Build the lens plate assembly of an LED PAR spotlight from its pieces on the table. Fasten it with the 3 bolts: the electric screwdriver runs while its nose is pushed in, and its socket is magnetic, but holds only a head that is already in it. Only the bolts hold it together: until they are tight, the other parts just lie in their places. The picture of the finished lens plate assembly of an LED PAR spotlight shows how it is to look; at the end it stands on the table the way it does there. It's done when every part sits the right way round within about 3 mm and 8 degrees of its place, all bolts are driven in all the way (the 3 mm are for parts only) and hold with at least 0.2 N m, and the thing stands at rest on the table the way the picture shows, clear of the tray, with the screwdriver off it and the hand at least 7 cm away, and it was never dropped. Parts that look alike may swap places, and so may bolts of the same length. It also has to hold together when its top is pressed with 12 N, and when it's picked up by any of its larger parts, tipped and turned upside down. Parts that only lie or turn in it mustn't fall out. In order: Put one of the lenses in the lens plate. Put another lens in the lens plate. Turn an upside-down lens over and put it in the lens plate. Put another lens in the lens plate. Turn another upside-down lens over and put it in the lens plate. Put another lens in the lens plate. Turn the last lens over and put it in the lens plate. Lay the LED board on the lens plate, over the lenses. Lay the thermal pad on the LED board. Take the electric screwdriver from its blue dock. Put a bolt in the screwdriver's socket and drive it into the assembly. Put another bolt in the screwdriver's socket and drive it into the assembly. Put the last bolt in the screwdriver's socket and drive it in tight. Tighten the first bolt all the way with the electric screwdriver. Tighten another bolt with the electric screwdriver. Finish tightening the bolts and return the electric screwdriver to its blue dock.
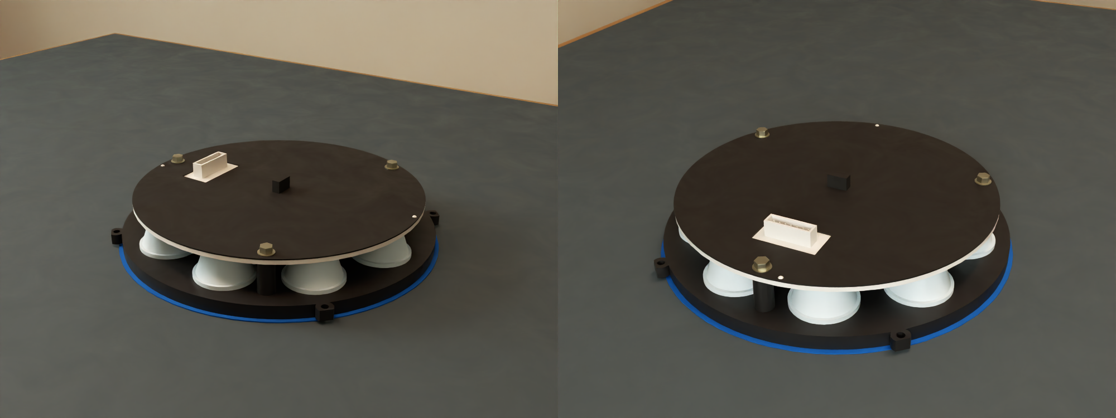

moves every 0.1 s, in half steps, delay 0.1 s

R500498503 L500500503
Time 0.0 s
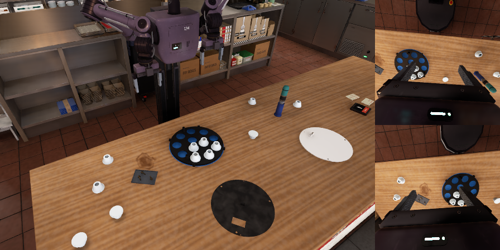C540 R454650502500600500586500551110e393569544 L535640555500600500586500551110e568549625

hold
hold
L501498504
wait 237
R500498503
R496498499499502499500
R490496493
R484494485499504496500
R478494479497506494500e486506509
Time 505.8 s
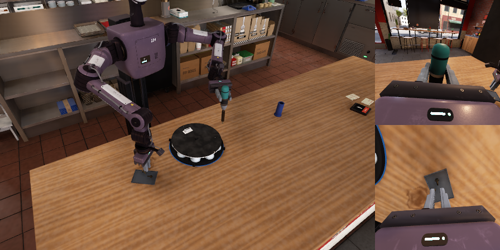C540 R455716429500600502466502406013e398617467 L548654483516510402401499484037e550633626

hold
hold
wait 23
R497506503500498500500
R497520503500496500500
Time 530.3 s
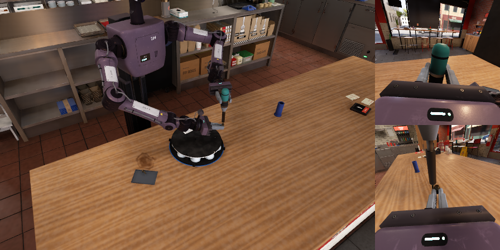C540 R550702489596523517517501401005e417648476 L548657483516510402401501484037e550633625

R422502475500504511500 L494494500497500500500
R410496458502508521500 L496496501
R409496451502508530500
R414498448503510534500
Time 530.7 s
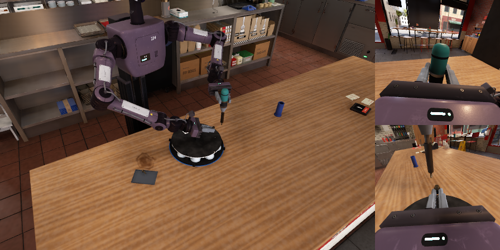C540 R535703484594531514514503401005e403643471 L547657483515509402401499484037e550633625

R414500448504510537500e447442485
R413502446504510537500
R413504446504512537500
R411506448504512537500
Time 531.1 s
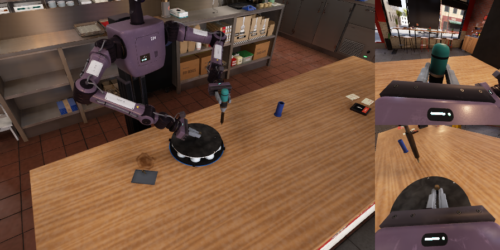C540 R516703472584554508505508400005e389631468 L548657483516509402401499484037e550633625

R411508445502510538500
R411510445502510538500
R410512447504512537500
R409512448504512537500e494472500
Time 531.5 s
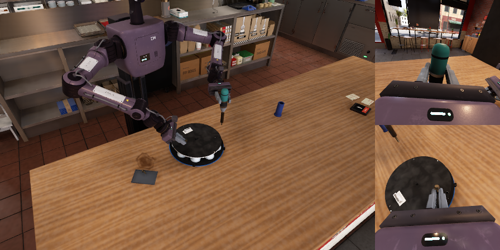C540 R497705461566575503494510401005e381624468 L547657483516509402401499484037e550633625

R410514447504510537500 Le500500494
R410516447502510538500e511480497
R409518448504512540500
R413514446504512537500
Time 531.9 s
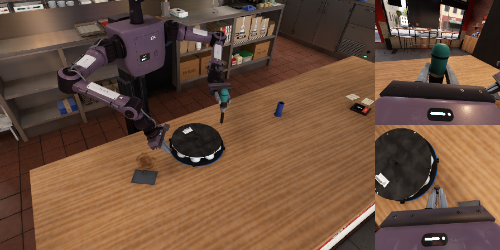C540 R477709449544590501483510402005e379620469 L547658483516509402401499484037e550633625

R410522449504512537500
R410522449501512537500
R409524451501510537500
R417528456503510534500
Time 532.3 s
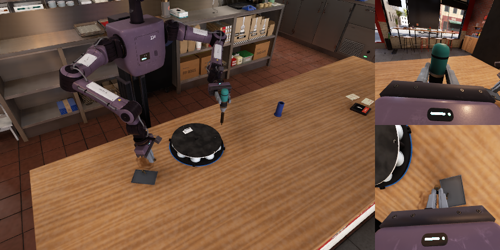C540 R458714437518598501472506404005e382617468 L547657483516509402401499484037e550633625

R443540470502508524500
R467548485500504514500
R487546496
R496538501e523514500
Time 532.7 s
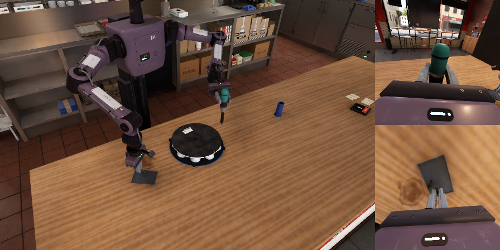C540 R444723430500600502466502406005e389620467 L547657482516509402401499484037e550633625

R497528503
R500518503
R500508503
hold
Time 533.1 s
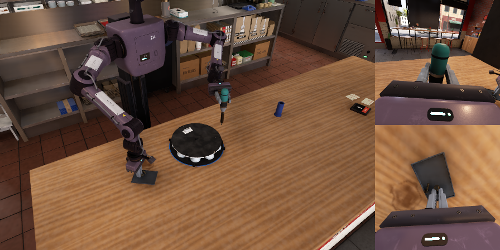C540 R444730430499600502466502406005e392622467 L547657483516509402401499484037e550633625

R497498503
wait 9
R500498503500500500515
R500498503500500500511
hold
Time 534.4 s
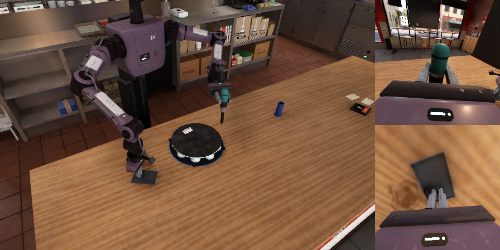C540 R444730430500600502466502406005e392623467 L547657483516509402401499484037e550633625

hold
hold
hold
R499494501
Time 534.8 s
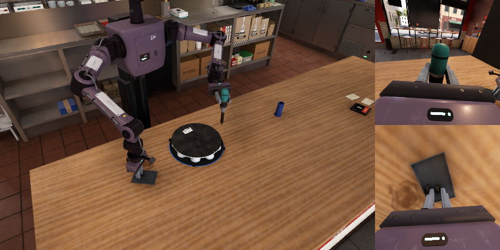C540 R444730430500600502466502406016e392623467 L547657483516509402401499484037e550633625

R499484501 L500496503500496500500
R500470503 L500494503499490501500
R500450503 L500490503497486500500
R503436503500498500503 L501486504496480501500
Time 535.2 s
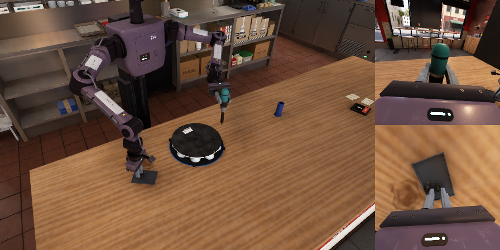C540 R444727430499600502466502406016e391621467 L548657482519509402402498481037e549633624

R517446500500488500500 L501484504496474501500
R534466499500478500497 L503486503497472503500
R538484498500476500500 L504488504497474503500
R537494499500476500500 L504490504497478503500
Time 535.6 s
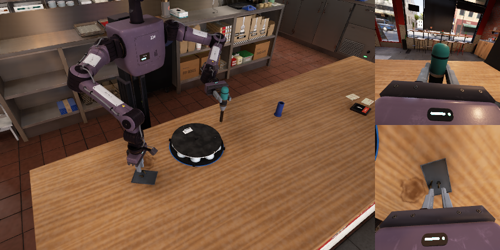C540 R448717430499600502475502403019e392617467 L548655483536508407407497463037e549635620

R526498502500482500500 L501492504497484503500
R516496501500490500500 L499492504497490500500
R506496503500496500500 L497494506
hold
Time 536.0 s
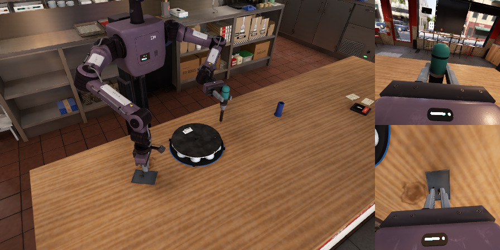C540 R454716429499600502488502401013e398616467 L549653483548507413413495452037e548637616

hold
hold
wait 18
R497500503
R492506503500504500500
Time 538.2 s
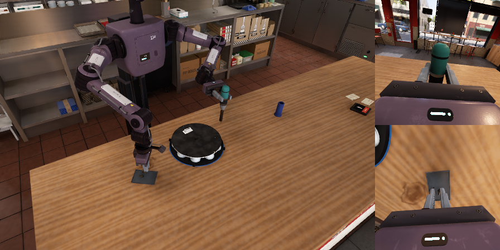C540 R454716429499600502488502401013e399616467 L549653483548507413413495452037e548637616

R482512505500510500500
R470522505499518499500
R461532506499526499500
R461538509500526500500
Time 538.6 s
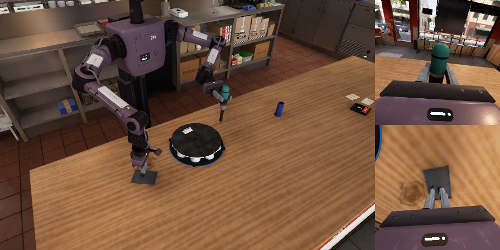C540 R450720429500600502478502402013e395618467 L549653483548507413413495452037e548637616

R469536506500520500500
R482532505500512500500
R492526503
R497518503
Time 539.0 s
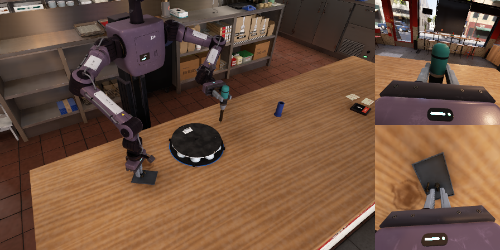C540 R444728430500600503466502406013e391622467 L549653483548507413413495452037e548637616

R500512503
hold
hold
R499498504499500501487
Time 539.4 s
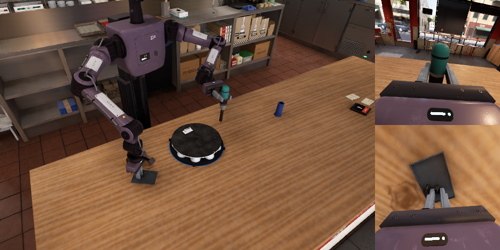C540 R444731430500600503466502406013e392624467 L549653483548507413413495452037e548637616

hold
R499498501500500500500
hold
R499498504
